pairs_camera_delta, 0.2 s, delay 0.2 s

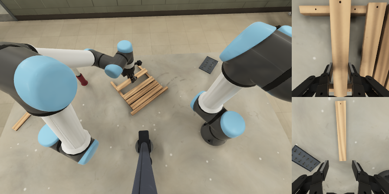R 600 -154 860, -11 48 87, 15 88 -46, 58. L -105 -127 942, 0 45 89, 63 69 -35, 37. Camera 844, 0 -45 -89

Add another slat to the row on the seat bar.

R: position x=+50 y=+16 z=+34 rotation rx=+2.1 ry=+4.2 rz=-5.7 | L: position x=+0 y=+0 z=+0 grip=-10
